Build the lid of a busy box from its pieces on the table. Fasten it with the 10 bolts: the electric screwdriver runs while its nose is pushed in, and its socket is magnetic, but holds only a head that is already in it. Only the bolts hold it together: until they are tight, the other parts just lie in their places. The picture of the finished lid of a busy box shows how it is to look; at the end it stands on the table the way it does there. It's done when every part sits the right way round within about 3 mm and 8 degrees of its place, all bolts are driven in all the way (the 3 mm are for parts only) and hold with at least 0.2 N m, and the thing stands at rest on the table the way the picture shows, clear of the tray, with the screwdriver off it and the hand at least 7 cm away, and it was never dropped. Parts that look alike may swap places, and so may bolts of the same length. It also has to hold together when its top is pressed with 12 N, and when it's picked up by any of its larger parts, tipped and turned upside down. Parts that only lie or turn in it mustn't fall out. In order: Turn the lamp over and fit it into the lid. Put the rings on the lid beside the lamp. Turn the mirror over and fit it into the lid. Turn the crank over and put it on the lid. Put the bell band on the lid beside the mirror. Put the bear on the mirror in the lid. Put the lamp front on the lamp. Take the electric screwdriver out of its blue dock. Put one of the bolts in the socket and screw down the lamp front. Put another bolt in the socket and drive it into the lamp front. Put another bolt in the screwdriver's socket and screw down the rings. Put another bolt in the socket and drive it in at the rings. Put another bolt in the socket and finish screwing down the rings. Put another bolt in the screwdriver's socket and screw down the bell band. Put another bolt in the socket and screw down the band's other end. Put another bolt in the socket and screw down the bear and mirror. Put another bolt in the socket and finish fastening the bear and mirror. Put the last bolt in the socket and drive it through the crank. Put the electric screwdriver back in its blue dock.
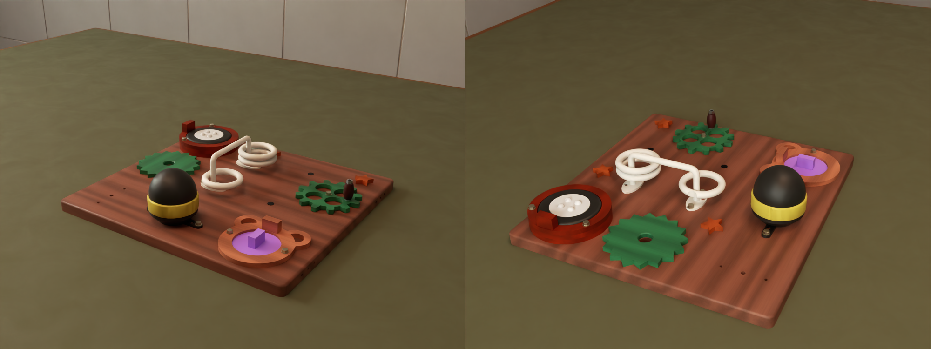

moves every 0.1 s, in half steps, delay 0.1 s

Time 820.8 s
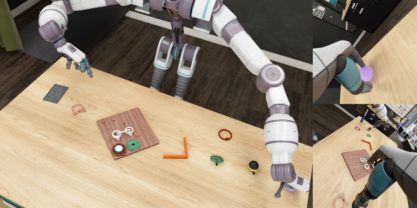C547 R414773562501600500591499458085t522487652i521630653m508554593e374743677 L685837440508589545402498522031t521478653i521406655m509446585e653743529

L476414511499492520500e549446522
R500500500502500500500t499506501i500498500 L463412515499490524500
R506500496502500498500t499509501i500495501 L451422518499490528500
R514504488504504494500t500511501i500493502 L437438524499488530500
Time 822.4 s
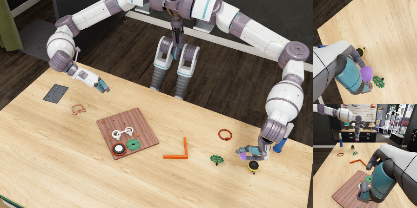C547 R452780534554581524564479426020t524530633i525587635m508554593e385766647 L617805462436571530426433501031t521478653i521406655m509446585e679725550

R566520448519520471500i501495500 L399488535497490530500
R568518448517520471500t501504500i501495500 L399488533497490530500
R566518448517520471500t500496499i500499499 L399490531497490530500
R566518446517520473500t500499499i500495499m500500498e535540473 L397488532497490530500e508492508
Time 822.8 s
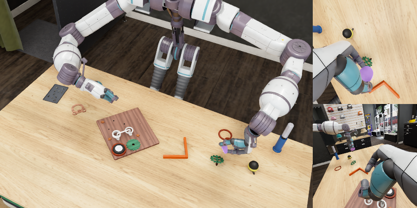C547 R467783524572564526549478416012t524535633i526580635m508554593e392775639 L596802468422558523440420499031t521478653i521406655m509446585e681724552

R568522446517520473500t500503498i501492497m500499496 L399488535497490530500
R570520448517520473500t501508498i502491497 L401488535497488530500
R570522450519522471500t501508498i501494498m500500496 L401492537497488530500
R572520450519522471500t500501502i499506503m500500503e543544481 L397492538497490530500
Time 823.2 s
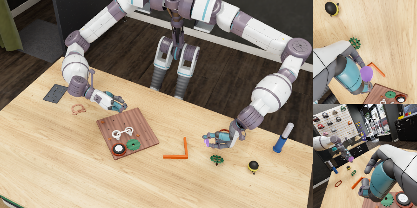C547 R479786514585548523535482408004t525539631i528572632m508553589e398781634 L578799474412544517455411497031t521478653i521406655m509446585e682724553

R572522450517520473500m500500503 L397488538495490530500
R570522450517520473500t499497502 L395486536495490530500
R570520450519522471500m500501502 L395486534497490530500
R570518450519522471500 L395486532497490530500
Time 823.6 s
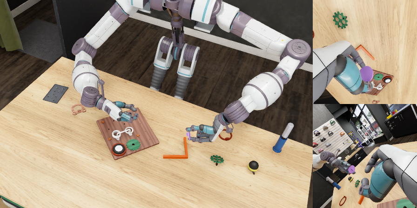C547 R496789502596524515518490402008t524538633i526579636m508554592e410793629 L553796482403523509476403498031t521478653i521406655m509446585e681727553

R568518452517520475500e549536482 L399488531497490528500
R562516456515518476500 L407490529497490526500e483522481
R551514466513516480500 L423492525497492522500
R543512475511514484500 L441494520497492516500
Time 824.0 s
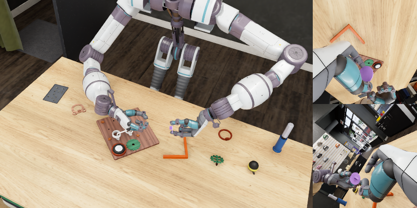C547 R508791493600507506507499400009t524538634i526579636m508554593e418798625 L536793487400508503492400499031t521478653i521406655m509446585e679730550

R529504483506510490500 L460494513500494512500
R520506491504506494500 L474500509500496508500
R510504494502504496500 L488500504
L496500502
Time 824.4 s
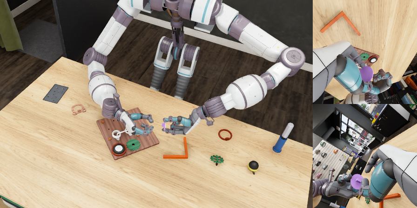C547 R514792490600500501501503400009t524538634i526579636m508554593e423802624 L528792490400501500499400499031t521478653i521406655m509446585e676733548

hold
hold
hold
hold
hold
hold
hold
hold
hold
hold
hold
hold
hold
hold
Lt500496500
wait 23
R502500500
R506500500
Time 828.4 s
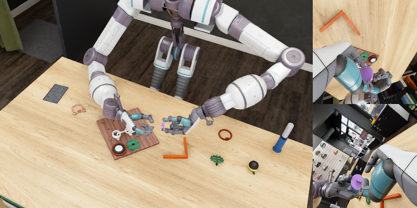C547 R514792490600500500500503400009t524538634i526579636m508554593e424803624 L528792490400501499499400499031t521478654i521406655m509446585e676734548

R516500501
R526500501500498500500
R534500501
R540502501500496498500
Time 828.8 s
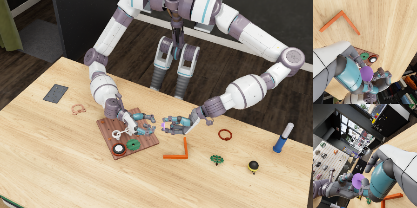C547 R518792490600499501501503400009t524538634i526579636m508554593e426803622 L528792490400501499499400499031t521478654i521406655m509446585e676734548

R538502501e516500491
R530502501
R516498501
R510504502
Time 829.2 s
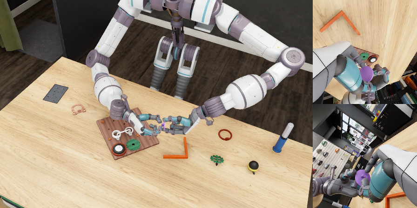C547 R524792490600499503503503400009t524538634i526579636m508554593e428803621 L528791490400501499499400499031t521478654i521406655m509446585e676733548

hold
R500498500
Rt500502500i500499500
Rt500504500i500496500
R500500500t500503499i500498499m500500499
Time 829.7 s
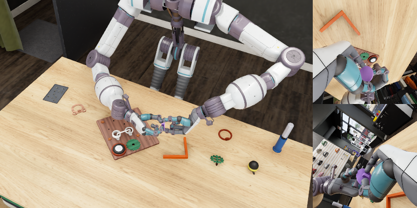C547 R525793491600499503503503400008t524539634i526578636m508554593e428803621 L528792490400501499499400499031t521478654i521406655m509446585e676733548

Rt501504498i501497498m500500497
Rt501505498i501496498m500499496
Rm500500496
Rt500503499i500497499m500500496
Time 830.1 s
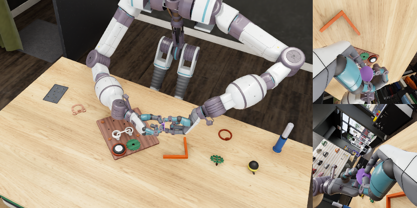C547 R525793491600499503503503400000t525544632i527574634m509554590e428803621 L528792490400501499499400499031t521478654i521406655m509446585e676733548

Ri500498500m500500496
Rt500502500i500498500m500500496
Rt500502500i500498500m500500496
Rt500503500i500497500m500500496
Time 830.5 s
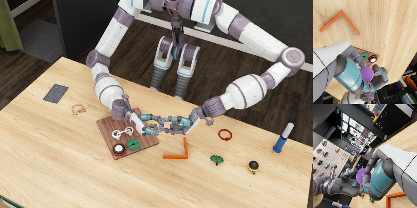C547 R525793491600499503503503400000t525546631i527571634m509554584e428803621 L528792490400501499499400499031t521478654i521406655m509446585e676733548

Rm500500496
Rt500503499i500496499m500501497
Rt500504499i501496498
Rm500501499
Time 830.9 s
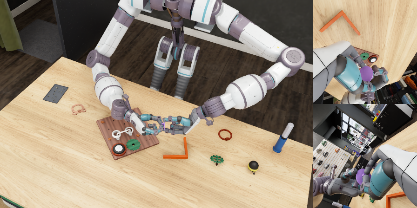C547 R525793490600499503503503400000t524547632i527571635m509555580e428803621 L528792490400501499499400499031t521478654i521406655m509446585e676733548

hold
Ri501495498
hold
hold
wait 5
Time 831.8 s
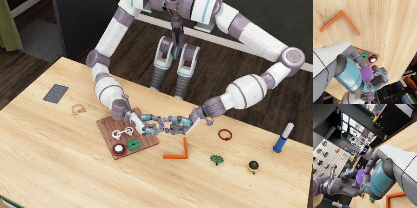C547 R525793491600499503503503400000t524547632i528571635m509555579e428803621 L528792490400501499499400499031t521478653i521406655m509446585e676733548

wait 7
Rt501504499
hold
hold
hold
hold
hold
Lt501496499
hold
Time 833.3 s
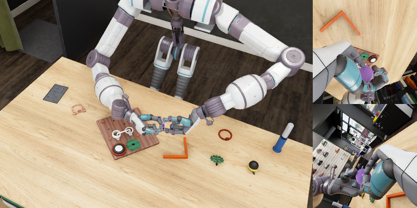C547 R525793491600499503503503400000t525548632i528571635m509555579e428803621 L528792490400501499499400499031t521478653i521406655m509446585e676733548

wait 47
Lt500498500i500502500
Lt500499500i500501500
Lt500501500i500499500
hold
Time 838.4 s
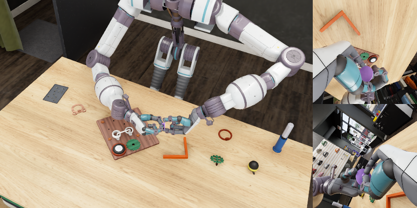C547 R525793491600499503503503400000t525548632i528571635m509555579e428803621 L528792490400501499499400499032t521478653i521405655m509446585e676733548

Lt500501500i500499500
Lt500502500i500499500
Lt500505500i500496500
Lt500507500i500493500m500500503
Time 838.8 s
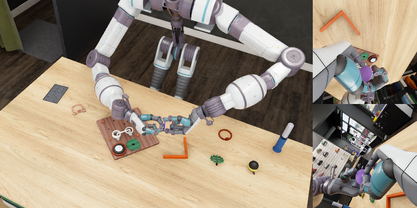C547 R525793491600499503503503400000t525547633i528570635m509555579e428803621 L528792490400501499499400499036t521481653i521403655m509446585e676733548

Rt501505498 Lm500500505
Lt501503500m500500506
hold
Lm500500502
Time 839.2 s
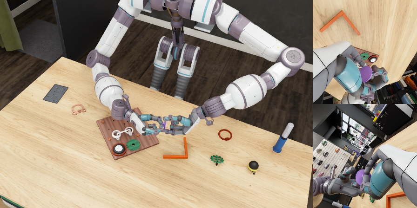C547 R525793491600499503503503400000t525548633i528570635m509555579e428803621 L528792490400501499499400499044t522486653i521398655m509446592e676733548

Lm500500501
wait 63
Ri500496498
hold
Rt502505497
hold
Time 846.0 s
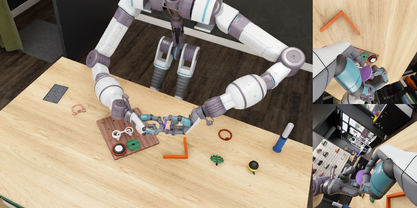C547 R525793491600499503503503400000t525548633i527570635m509555579e428803621 L528792490400501499499400499044t522486653i521398655m509446592e676733548

hold
hold
hold
hold
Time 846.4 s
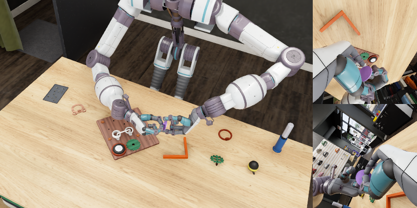C547 R525793491600499503503503400000t526547633i527570635m509555579e428803621 L528792490400501499499400499044t522486653i521398655m509446592e676733548

hold
Rt501506497
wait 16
Rt500506497
hold
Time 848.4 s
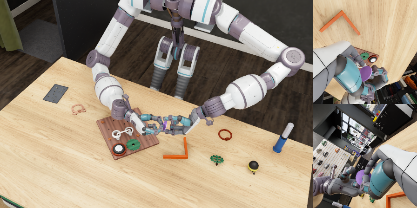C547 R525793491600499503503503400000t525548633i527571635m509555579e428803621 L528792490400501499499400499044t522486653i521398655m509446592e676733548

hold
Ri501495498
Rt501505497
hold
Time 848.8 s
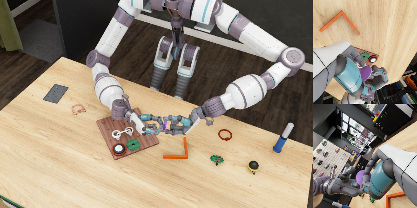C547 R525793491600499503503503400000t524548633i527571635m509555579e428803621 L528792490400501499499400499044t522486653i521398655m509446592e676733548

hold
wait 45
Rt502505498
hold
hold
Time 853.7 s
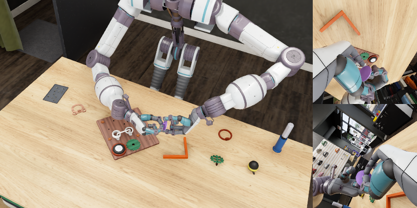C547 R525793491600499503503503400000t525548633i527571635m509555579e428803621 L528792490400501499499400499044t522486653i521398655m509446592e676733548

hold
hold
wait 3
Rt501505497
hold
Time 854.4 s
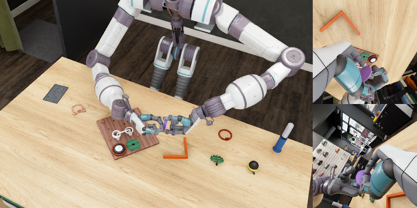C547 R525793491600499503503503400000t525548633i527570635m509555579e428803621 L528792490400501499499400499044t522486653i521398655m509446592e676733548

hold
hold
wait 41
R498500500 L502500500
R494500500 L506500500
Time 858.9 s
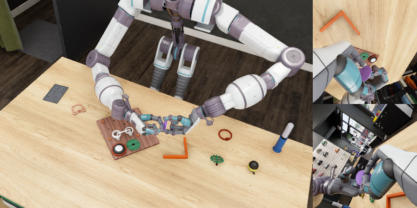C547 R525793491600499503503503400000t525548633i527570635m509555579e428803621 L528792490400501499499400499044t522486653i521398655m509446592e676733548

R486500500 L516500501
R476502501 L530500499
R468504509498498504500 L542500499
R463508527497496516500 L552500500
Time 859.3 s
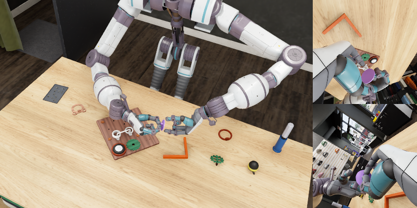C547 R521793491600500503503503400000t525548633i527570635m509555579e427803623 L534792490400501499499400499044t522486653i521398655m509446592e679731551

R463510543495494526500 L558500500500500498500
R462516555495492532500e421450525 L562504498500500492500
R466522561493490536500 L562512494501500484500t500503500i500498500
R466520561493490538500 L560518490501500476500t500506500i500494500
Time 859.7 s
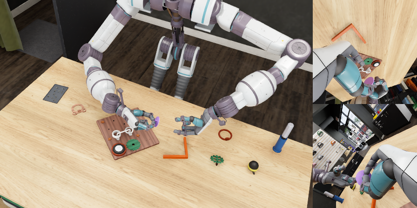C547 R513797502598521507507500400000t525548633i527570635m509555579e412794628 L546793489400506499494400499045t522487653i521397655m509446592e684725557

R468522561493488538500 L558524488501500468500t500508500i500493500
R466522561495488538500 L556526488501500464500
R466522559495488538500 L555528486501498462500t500503500
R468520559493490538500e443440522 L554526488501498460500
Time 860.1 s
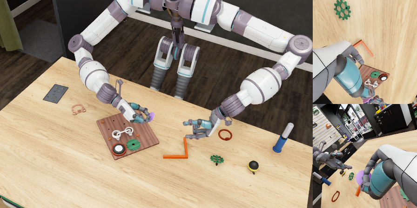C547 R506803514588546512514498401000t525548633i527570635m509555579e400783634 L559799487404529499471404498055t522494653i521390655m509446592e686722558

R470522559493490538500 L554526488501498460500
R472522561495490540500t500505497 L554528488501498460500
R474522563495490540500 L552530488501498460500
R474524561493488538500t500505498i501495497 L553528486501498460500
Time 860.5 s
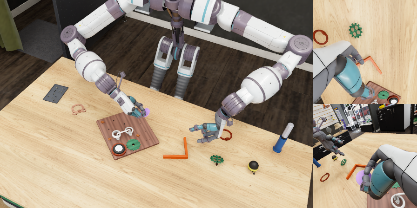C547 R500809527571568514521498402000t525548633i527570635m509555579e390773639 L571806485416554498446416497056t521495653i521390655m509446592e685722557

R472526557493488538500 L553528486499498460500
R472528553493490538500 L554528488499498460500
R474528551493490538500 L552530488501498460500
R480532549491490536500 L550532488501498460500
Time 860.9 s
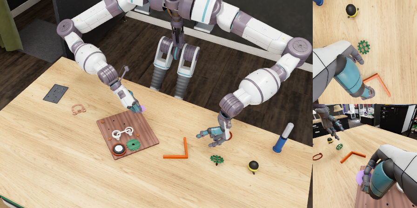C547 R493815538550585514528499404000t525548633i527570635m509555579e385767645 L583812482433574498426433496056t521495653i521390655m509446592e682725554

R484534545491490536500 L546534488501498460500e475518471
R489538540489490536500 L542538489501498460500
R493540534489490536500 L536540491501498460500
R495546530487490536500 L532550493501498460500
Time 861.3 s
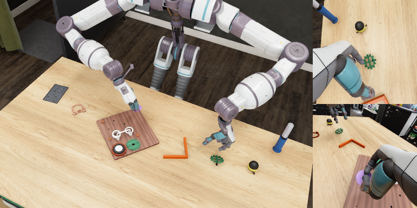C547 R489823547527596509534499406000t525548633i527570635m509555579e385767648 L593820480455589498411455494056t521495653i521390655m509446592e678729549

R497546526487490536500 L526552493501498460500
R497546522487490532500 L516554495501498462500
R497546518491492524500 L510554494501498466500
R498544512493496516500e508516500 L506546496501498472500
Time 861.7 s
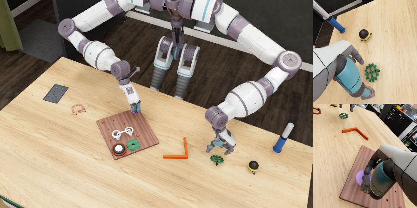C547 R488833551505600501541499409000t525548633i527570635m509555579e387771649 L599831479479598499403479492056t521495653i521390655m509446592e669737542

R500542506496498510500 L506536496501498480500
R500536504 L504524498500498486500
R500528502 L502512498500500492500e484504487
R500520502 L500506500500500496500
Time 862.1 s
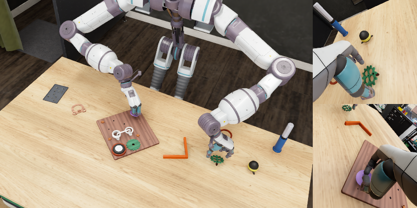C547 R487840552501600500542499409000t525548633i527570635m509555579e388774650 L600837479489599500401489491056t521495653i521390655m509446592e665742538

R500512500
hold
L500500500
hold
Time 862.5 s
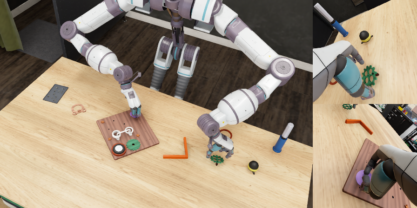C547 R487842552501600500542499409000t525548633i527570635m509555579e389775650 L600837479490599500401490491056t521495653i521390655m509446592e664741538

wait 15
Rt501505497
hold
hold
hold
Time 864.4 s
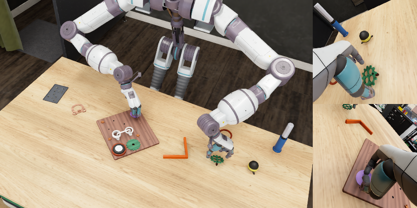C547 R487842552501600499542499409000t525548633i527570635m509555579e389775650 L600837479490599500401490491056t521495653i521390655m509446592e664741538

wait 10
Ri501495498
hold
hold
hold
hold
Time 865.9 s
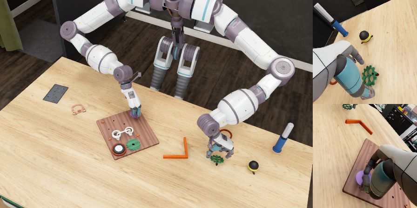C547 R487842552501600499542499409000t525548633i528570635m509555579e389775650 L600837479490599500401490491056t521495653i521390655m509446592e664741538

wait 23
R500502500502500500500
R500502498504500498500
R500502498508498494500
R500504496512498488500
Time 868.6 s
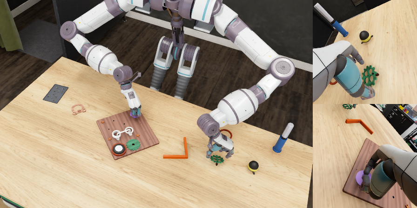C547 R487842552503600502542501409000t525548633i528570635m509555579e389774649 L600837479490599500401490491056t521495653i521390655m509446592e664741538

R500506496514500486500
R500508498516500487500
R500506500512500490500
R498504500
